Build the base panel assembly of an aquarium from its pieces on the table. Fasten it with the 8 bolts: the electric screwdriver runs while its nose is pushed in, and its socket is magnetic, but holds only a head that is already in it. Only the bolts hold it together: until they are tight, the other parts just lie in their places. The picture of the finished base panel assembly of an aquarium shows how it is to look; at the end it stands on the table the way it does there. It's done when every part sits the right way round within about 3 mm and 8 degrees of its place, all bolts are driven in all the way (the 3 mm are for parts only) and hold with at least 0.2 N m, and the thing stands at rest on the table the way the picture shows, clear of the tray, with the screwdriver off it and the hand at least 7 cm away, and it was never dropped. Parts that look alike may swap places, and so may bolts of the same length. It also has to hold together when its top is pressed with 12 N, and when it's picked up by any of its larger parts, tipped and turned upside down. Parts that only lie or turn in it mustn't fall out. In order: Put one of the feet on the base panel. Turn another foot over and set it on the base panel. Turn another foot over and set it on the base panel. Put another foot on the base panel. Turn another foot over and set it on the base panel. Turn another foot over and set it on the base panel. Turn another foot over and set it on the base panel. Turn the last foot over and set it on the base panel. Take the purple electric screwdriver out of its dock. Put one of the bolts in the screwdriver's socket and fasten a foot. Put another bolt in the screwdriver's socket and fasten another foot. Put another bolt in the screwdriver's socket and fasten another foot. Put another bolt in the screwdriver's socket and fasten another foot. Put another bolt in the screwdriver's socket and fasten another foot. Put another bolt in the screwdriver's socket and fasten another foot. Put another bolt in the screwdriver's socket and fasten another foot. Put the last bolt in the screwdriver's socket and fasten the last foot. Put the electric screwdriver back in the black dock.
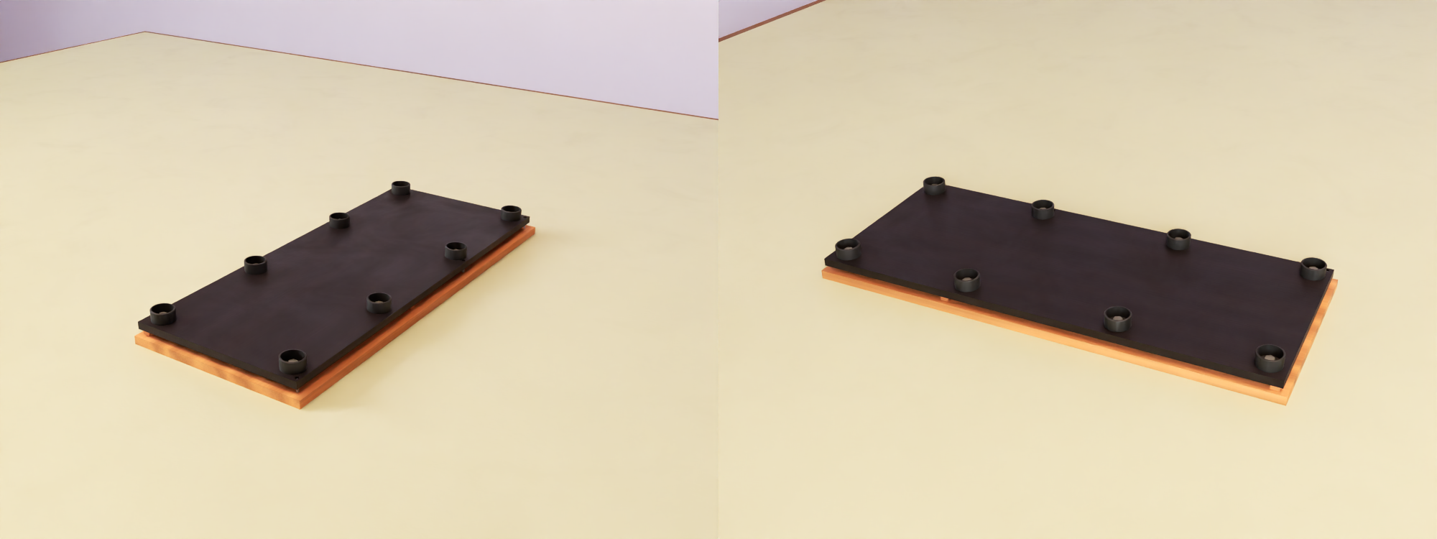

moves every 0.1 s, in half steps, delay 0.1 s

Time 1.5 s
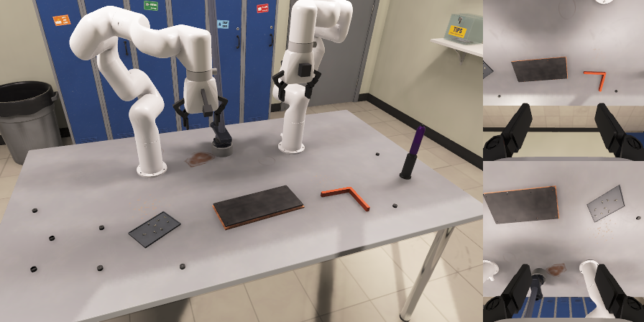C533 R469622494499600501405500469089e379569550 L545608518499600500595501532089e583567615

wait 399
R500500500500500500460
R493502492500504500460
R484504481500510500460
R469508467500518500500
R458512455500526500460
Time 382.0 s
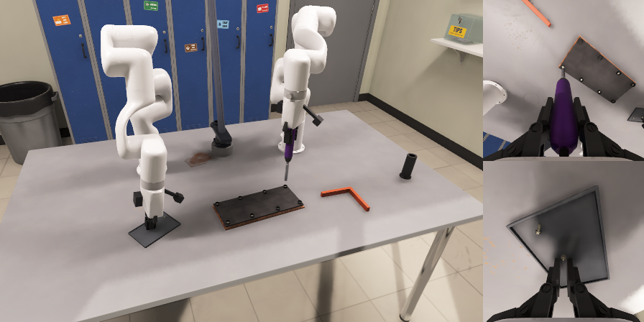C533 R425700462485599491546499411010e414566534 L546646518501600500447500415030e569566621

R500502500500500500490
hold
R500502500
hold
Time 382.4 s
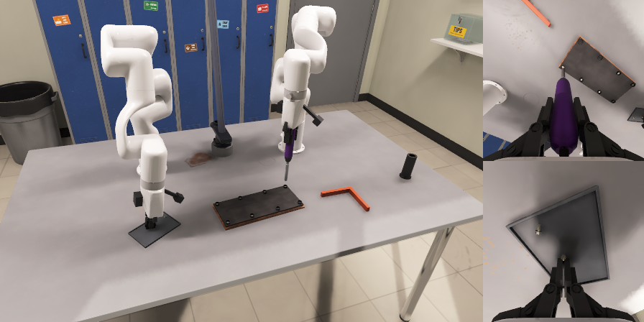C533 R425700462485599491546499411002e414566534 L546646518501600500447500415030e569566621

hold
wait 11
R500498500 L499494498
R500492500 L494486494
R508482502503500498500 L481476483
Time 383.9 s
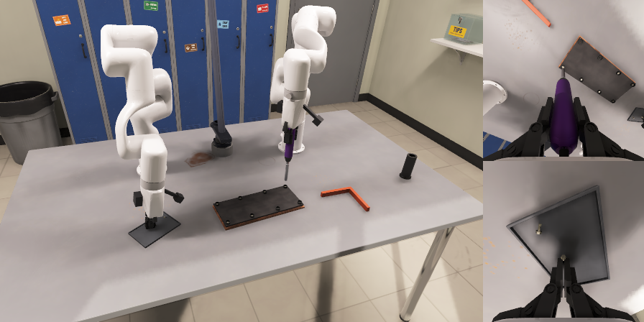C533 R425699462485598491546499411002e414566534 L546646518501600500447500415030e569566621

R521472504505500493500 L465468467
R539470507508498486500 L447464452
R557474511516498479500 L434462439
R575480514520498475500 L425460430
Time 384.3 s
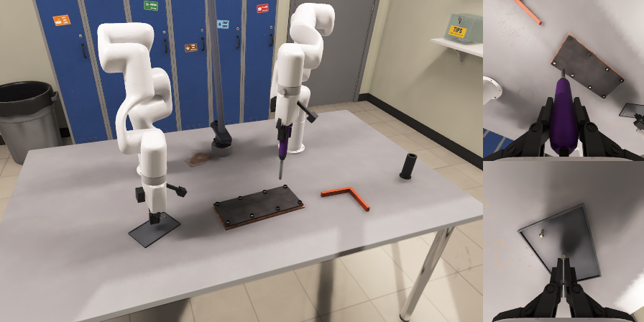C533 R430694463492600495546500411002e410565538 L537639510501600500448500415030e567565614

R582482514521498469500 L424458429
R586486517522496466500 L425458430498498501500
R587486514522496466500 L433462437
R592488518522496466500 L445468446
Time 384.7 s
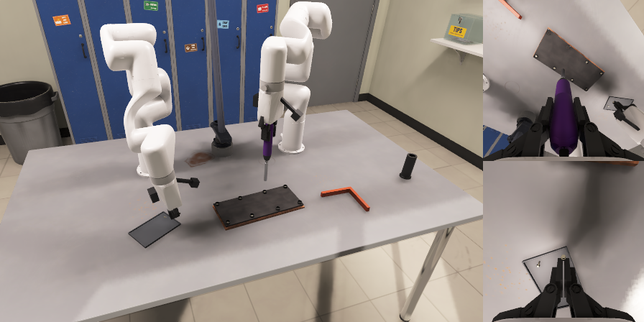C533 R447691466514598510548502412002e412565537 L522631496501600500448500414030e561564597

R591486517521498465500 L459476461
R586484517519498466500e535510480 L480486477
R587484514519498466500
R588484516522498466500
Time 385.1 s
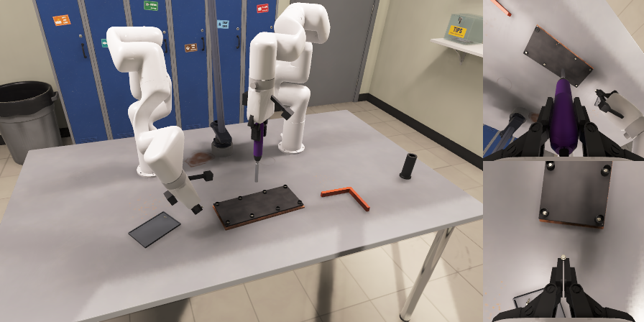C533 R466687469537590524551502414002e418567533 L515627489501600499448500414030e557566587

R585486515522498466500
R584484513521498465500
R585484515519498466500 L500498500
R584484513521500465500
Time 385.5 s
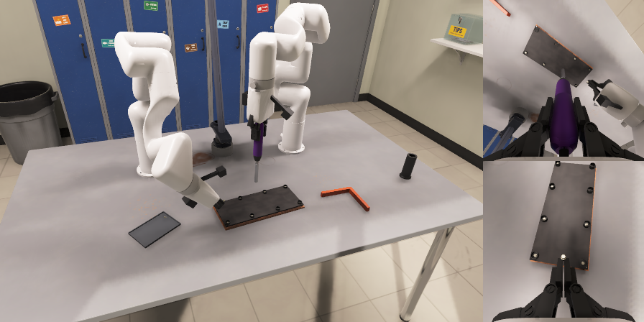C533 R484684472556574537553502415002e426570528 L515627489501600499448500414030e557566587

R582486514519500466500
R579486516519500468500
R581484520518500471500
R571486519515500478500
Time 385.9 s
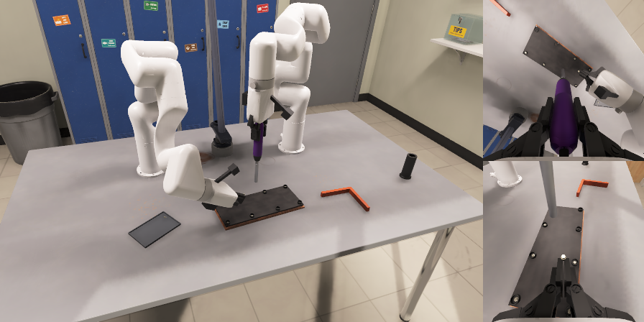C533 R502681475571553546554500416002e432575521 L515627489501600499448500414030e557566587

R558490520509500483500
R543494519506500490500
R526498517
R512498509
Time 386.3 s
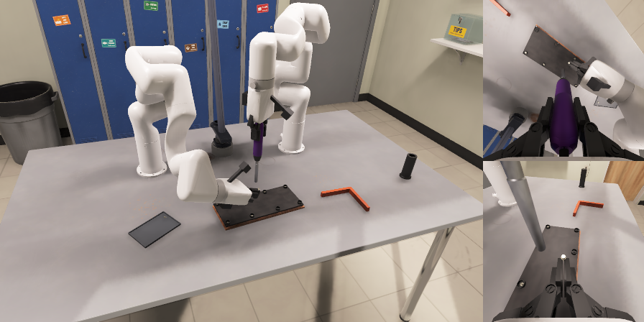C533 R513679479576543549555500416002e436578518 L515627489501600499448500414030e556566587

R505498504
hold
hold
hold
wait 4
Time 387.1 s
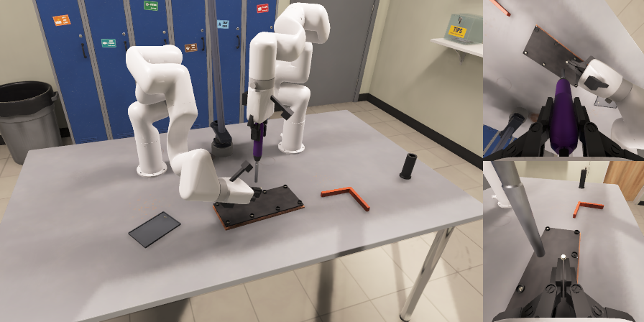C533 R514679480576543549555500416002e436578518 L515627489501600499448500414030e556566587

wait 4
R499500505
R494500513500502500500
R487500521
R483498526500502500500
R485496525500502500500
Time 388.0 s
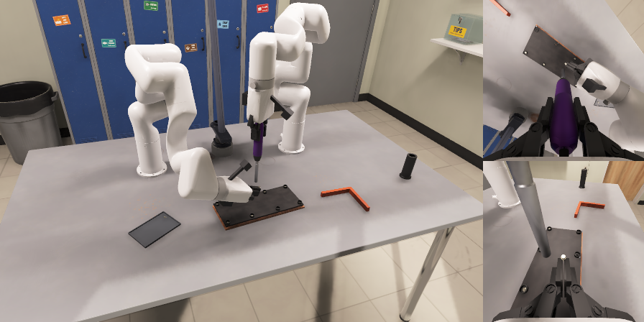C533 R512679482576543549554500416002e435577520 L515627489501600499448500414030e556566587

R488496519
R494496510
R498496504
R500496500
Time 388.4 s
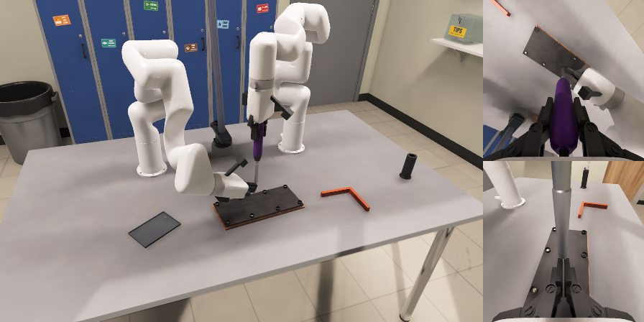C533 R510678486577543548553500415002e432574523 L515627489501600499448500414030e556566587

hold
R499496498
hold
R500496500
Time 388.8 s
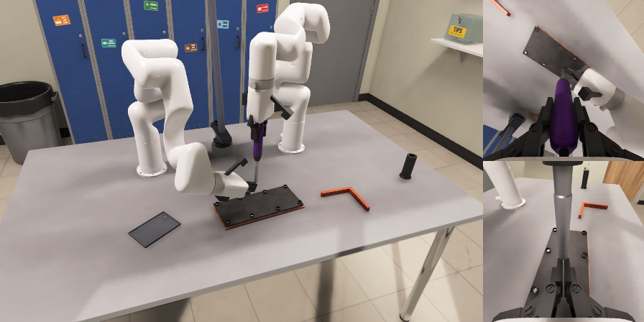C533 R510677486577543548553500415002e432574523 L515627489501600499448500414030e556566587

R500496500
hold
R500498500
hold
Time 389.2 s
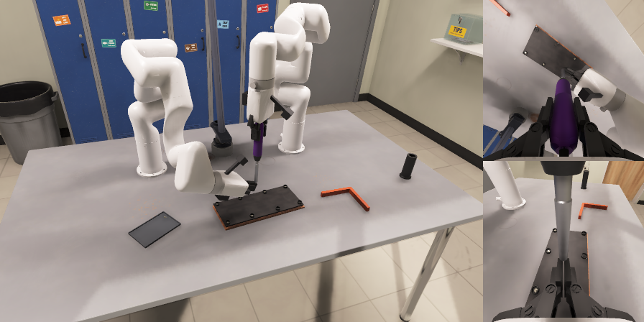C533 R510677486577543548553500415002e431574523 L515627489501600499448499414030e557566587

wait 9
R500500500500500500514
R500500500500500500504
hold
R496502498
R490504494
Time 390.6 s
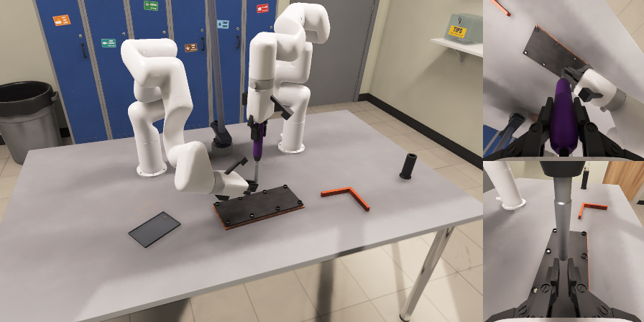C533 R510677486577543548553500415010e431574523 L515627489501600499448500414030e556566587

R484510488498500504500
R480514486495500507500
R484518488491500512500 L508500498
R489522493488500519500 L519502496
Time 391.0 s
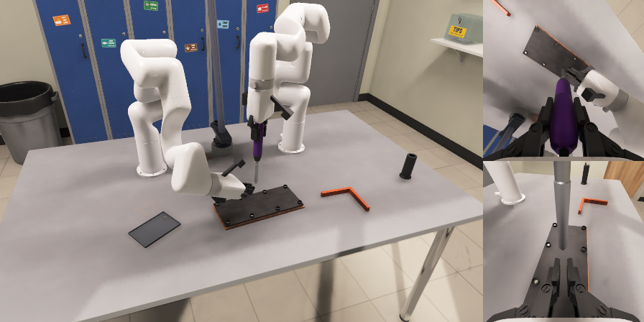C533 R507679484575547547553500415010e431574523 L515627489501600499448500414030e556566587

R497526499485498525500 L537508492
R499528503482498529500 L550514490
R505528504480498530500 L557528487
R505532504479498528500 L556542488
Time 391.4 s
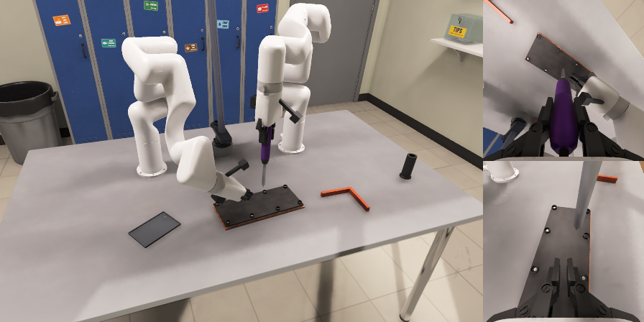C533 R506684484565564541554500416010e431573526 L523630487501600499448500414030e558565588

R506534503482500524500 L546552492
R506538503486500520500 L543556494
R507538505491500512500e526510505 L535556493
R505534504 L529556495
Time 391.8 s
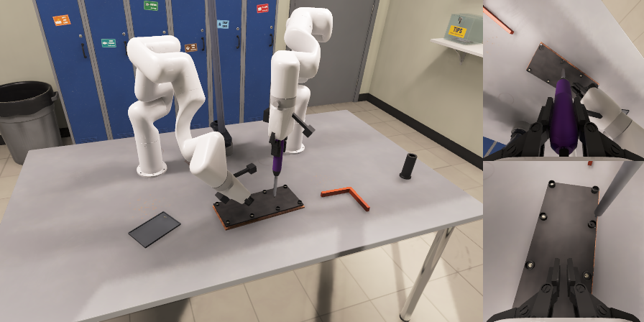C533 R507691484553577534555500416010e434573529 L532641485501600499448500414030e559565588

R500522500 L519546496
R499512498499500503500 L506534499
R500506500 L500522500
L501512502
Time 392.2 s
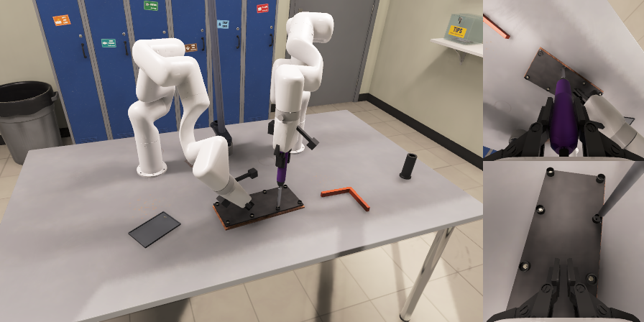C533 R507696485552579533555500416010e438575528 L536651485501600499448500414030e559566587

hold
hold
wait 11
R500502500 L500500500
R500504500
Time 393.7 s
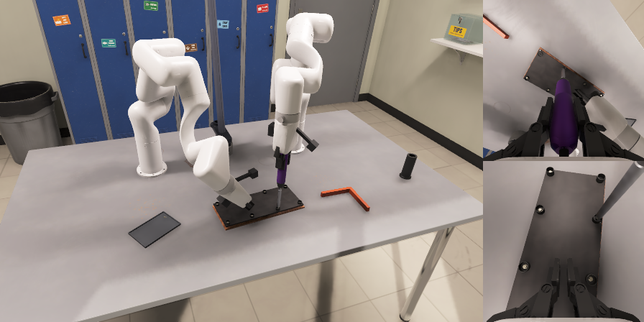C533 R508696485552579533554500416010e438575528 L536651485501600499448500414030e559566586

L498502501
L498504501
L498506501
L500504500
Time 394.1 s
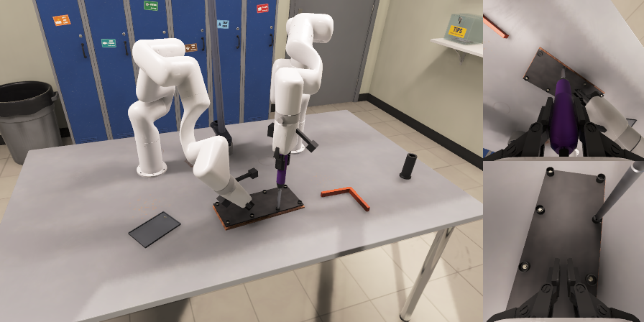C533 R508696485552579533555500416010e438575528 L535652485501600499448500414030e559566586

hold
hold
hold
hold
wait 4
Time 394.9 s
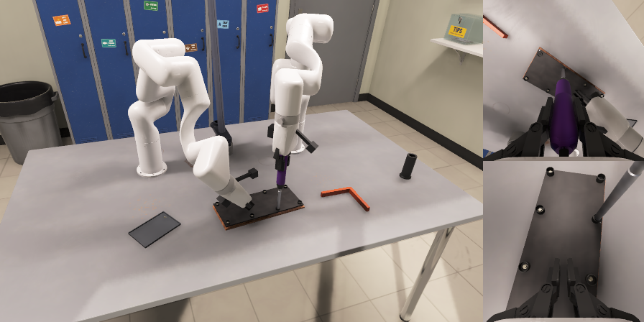C533 R508696485552579533555500416010e438575528 L536653485501600499448500414030e559566586

hold
L500500500
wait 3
R500506500
hold
L500500500
hold
L500502500
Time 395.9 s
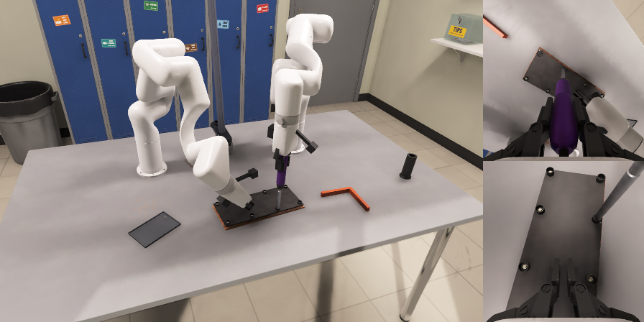C533 R508696485552579533555500416010e438575528 L536653485501600499448500414030e559566586

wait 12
L500502500
L500504500
L500508500
L500510500
L500512500
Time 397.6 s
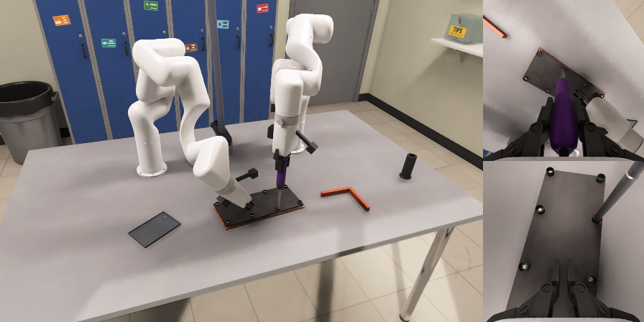C533 R508696485552579533555500416010e438575528 L535654485501600499448500414030e559566586

hold
hold
hold
hold
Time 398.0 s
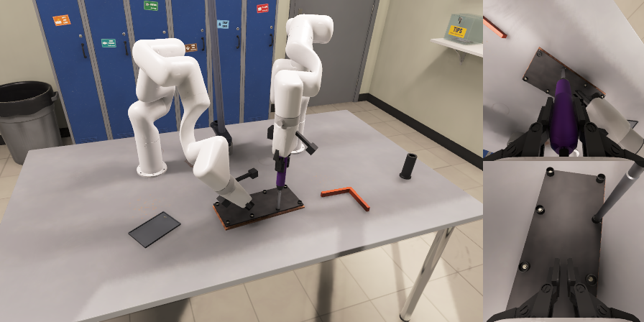C533 R508696485552579533555500416010e438575528 L535654485501600500448500414030e559566585

hold
hold
hold
hold
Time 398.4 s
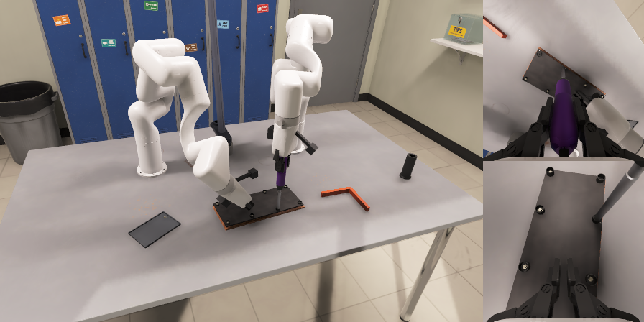C533 R508696485552579533555500416010e438575528 L535654485501600500448500414030e559566585

L499510503
hold
hold
hold
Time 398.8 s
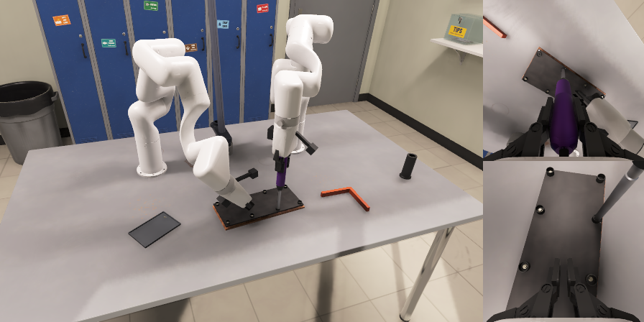C533 R508696485552579533555500416010e438575528 L535654485501600499448500414030e559566585

L501508502
hold
hold
hold
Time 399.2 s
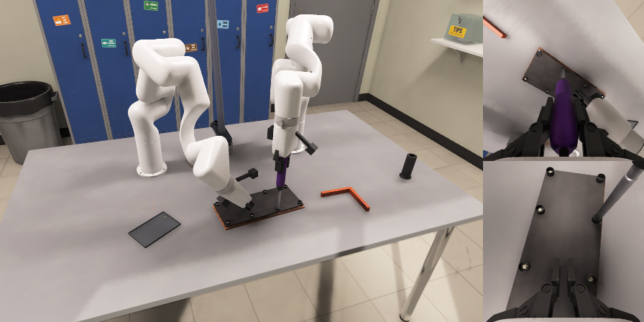C533 R508696485552579533555500416010e438575528 L535654485501600499448500414030e559566585

L501510502
hold
hold
hold
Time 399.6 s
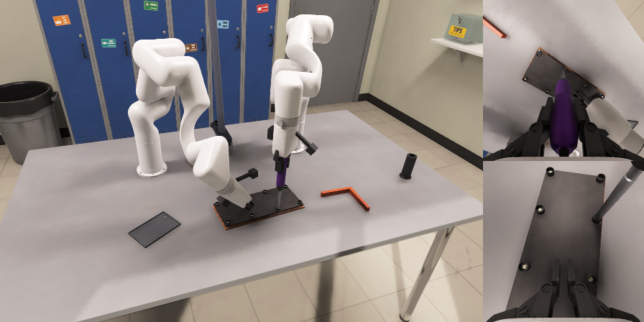C533 R508696485552579533555500416010e438575528 L535655485501600499448500414030e559566585

hold
hold
hold
hold
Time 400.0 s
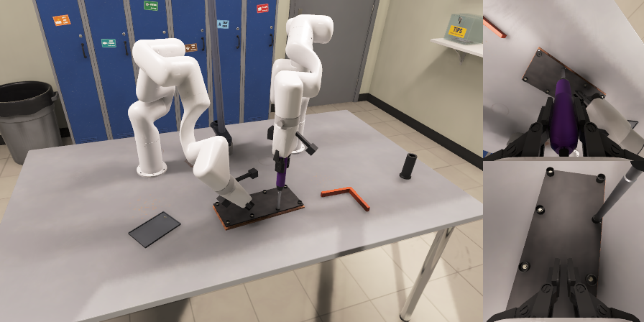C533 R508696485552579533555500416010e438575528 L535655485501600499448500414030e559566585

hold
hold
L499508503
hold
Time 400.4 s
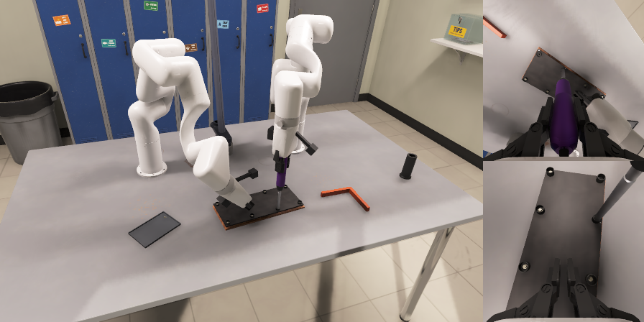C533 R508696485552579533555500416010e438575528 L535655485501600499448500414030e559566585

hold
L500508500
hold
hold
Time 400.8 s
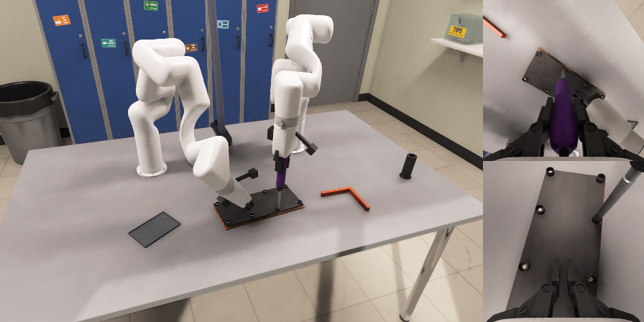C533 R508696485552579533555500416010e438575528 L535655485501600499448500414030e559566585

hold
hold
hold
R500508500 L499504503
L499498503
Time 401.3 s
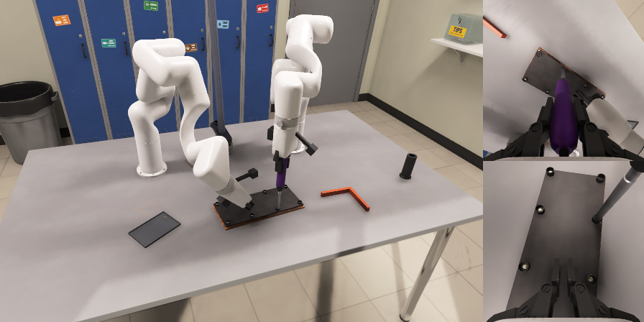C533 R508696485552579533555500416010e438575528 L535655485501600500448500414030e559566585

L501494502
L501494502
L500492500
L500490500
